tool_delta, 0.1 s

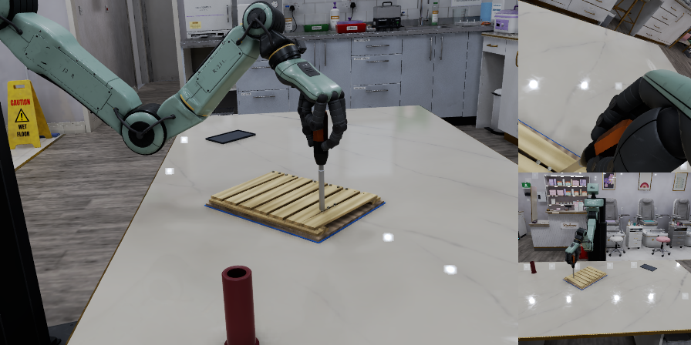R 111 270 999, 0 100 0, 72 0 -70, 19, tips 19 37 148, 30 74 150, 8 77 149, -13 51 67. Base. Camera 445, -2 32 95, 100 5 0

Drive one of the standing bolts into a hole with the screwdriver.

R500500499500500500485t506538484i497479492m499482492r500500500 B500500500
